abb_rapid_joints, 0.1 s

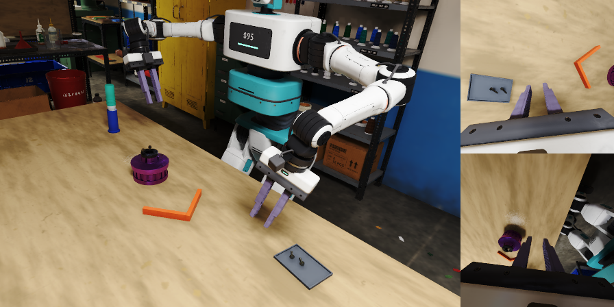R joints 78 62 -72 112 -75 78 138, 419 -180 941, 0 45 -89, -100 1 0, 30. L joints 79 71 -89 79 -76 71 18, 497 441 839, 13 -27 -95, 23 -93 30, 31. Torso joints 334. Base. Camera 1010 854 1337, -61 -64 -46, -74 67 6
T_ROB_R: MoveAbsJ [77.6,62.5,-72.4,112.3,-75.1,77.8,138.5], vmax, fine, tool0;
T_ROB_R: g_MoveTo 30.1;
T_ROB_L: MoveAbsJ [79.2,71.4,-88.8,78.5,-76.1,71.3,18.1], vmax, fine, tool0;
T_ROB_L: g_MoveTo 30.6;
Set_torso [333.6];
Set_base [0.0,0.0,0.0];

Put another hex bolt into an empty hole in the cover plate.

T_ROB_R: MoveAbsJ [76.8,62.6,-72.8,112.3,-75.7,77.0,138.1], vmax, fine, tool0;
T_ROB_L: MoveAbsJ [79.4,70.6,-90.0,74.1,-81.3,73.3,28.3], vmax, fine, tool0;
T_ROB_L: g_MoveTo 27.6;
Set_torso [341.0];
Set_base [0.0,0.1,0.0];
